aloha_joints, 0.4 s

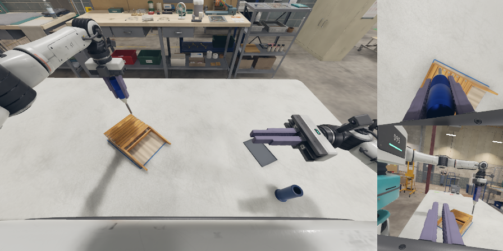R joints -10 65 -2 108 -27 73 -93, 340 -192 301, 0 100 0, 100 0 0, 10. L joints 89 26 -84 37 -95 92 11, 636 325 211, 0 0 -100, 0 -100 0, 37. Torso joints 399. Base. Head 0 52. Camera 146 0 601, 62 0 -79, 0 -100 0
[1.549, 0.461, -1.466, 0.653, -1.659, 1.610, 0.185, 0.29, -0.166, 1.129, -0.033, 1.886, -0.468, 1.272, -1.622, 0.08, 0.399, 0.000, 0.000, 0.000, 0.002, 0.907]

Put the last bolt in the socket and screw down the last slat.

[1.542, 0.469, -1.467, 0.667, -1.660, 1.602, 0.192, 0.00, -0.168, 1.130, -0.031, 1.887, -0.468, 1.272, -1.623, 0.08, 0.399, 0.000, 0.000, 0.000, 0.003, 0.909]
